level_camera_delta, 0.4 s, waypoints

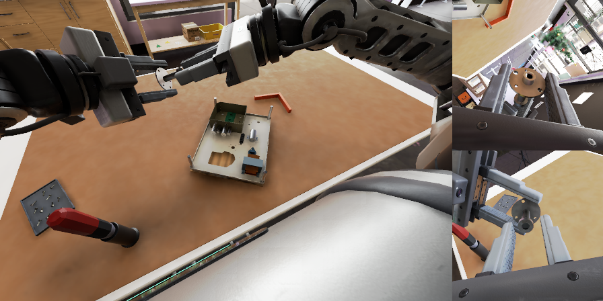R -69 142 275, -92 38 7, 8 1 100, 31. L -115 158 277, 53 38 75, -29 -75 59, 39. Base. Head -25 54. Camera 1240, 0 81 59, 100 0 0

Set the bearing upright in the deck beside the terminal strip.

R495502501500501500503 L500500500500500500486 B500500500 E501500
